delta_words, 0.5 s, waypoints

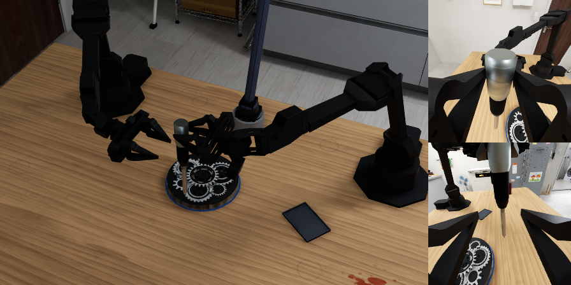R -146 986 1044, 88 18 -43, -44 1 -90, 60. L -89 906 1010, -90 20 38, 39 1 92, 34. Camera 1231, -1 68 73, 100 1 0

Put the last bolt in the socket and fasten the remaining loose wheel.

R left 2 up 8 away 4 tipleft 1 L right 4 down 32 away 6 tipaway 0 close 10
